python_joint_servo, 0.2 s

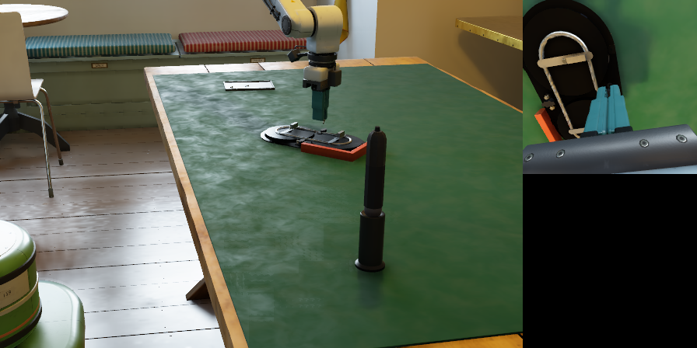R joints -30 86 119 102 100 64 148, 835 -96 53, -1 2 -100, 69 72 0, 5. Torso joints 437. Base. Camera 336 -1912 578, 18 92 -34, 98 -19 0
arm.servo_j([-0.522, 1.500, 2.072, 1.776, 1.752, 1.114, 2.591])
arm.gripper.move(0.005)
torso.move(0.437)
base.move(0.000, 0.000, 0.000)

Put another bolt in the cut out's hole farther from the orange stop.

arm.servo_j([-0.526, 1.489, 2.085, 1.776, 1.767, 1.104, 2.587])
